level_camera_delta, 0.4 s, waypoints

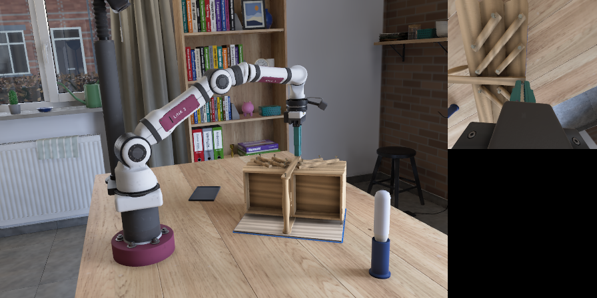R 224 328 1259, 0 100 0, 38 0 92, 6. Camera 523, -1 23 97, 100 6 0

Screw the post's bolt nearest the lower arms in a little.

R498503501500514500498
